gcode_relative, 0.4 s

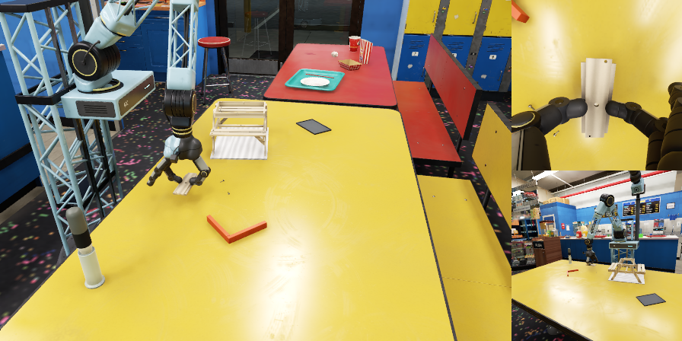R 438 -260 57, -4 1 -100, -100 6 4, 24, tips 0 -25 158, 30 110 168, 0 22 160, -30 111 168. Base. Camera 825 -1326 729, -12 86 -49, 99 14 -1

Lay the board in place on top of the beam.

G91 G1 X16.7 Y63.5 Z39.1 A0.3 B0.1 C27.5 S9.2
M100 (thumb) 0.0 1.1 -0.2
